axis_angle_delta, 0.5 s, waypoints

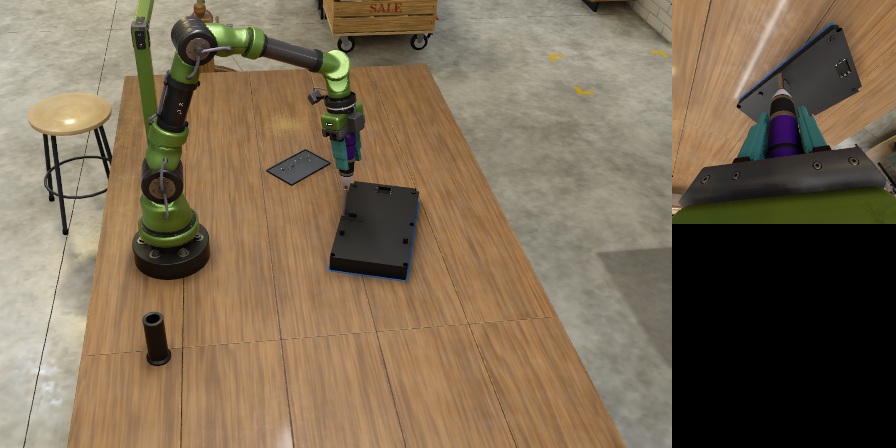R 405 53 959, 14 -13 -98, 70 71 1, 39. Camera 143 -1389 1902, 13 78 -61, 99 -14 3

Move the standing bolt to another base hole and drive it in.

position: -0.2 -0.1 0.0; rotation: -0.31 -0.93 -0.18 0.2; gripper: 0.0
